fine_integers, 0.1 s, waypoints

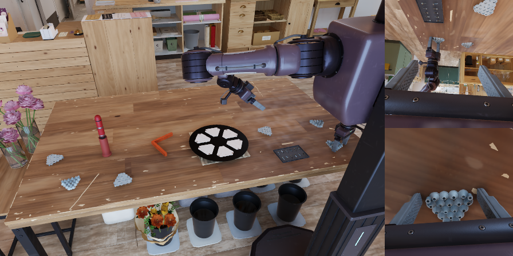R 313 -276 774, 0 0 -100, -42 91 0, 92. L 401 177 1042, 0 -77 -64, 100 0 0, 100. Base. Camera -579 678 1644, 80 -16 -58, -20 -98 -1
31341,-27624,77433,-6687,30687,-14,9200,40105,17698,104225,17031,16966,-7961,10000,0,0,0

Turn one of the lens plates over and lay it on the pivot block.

31362,-27631,77352,-6888,30578,-9,5200,40111,17640,104226,17033,16967,-7958,10000,-2,-4,-6
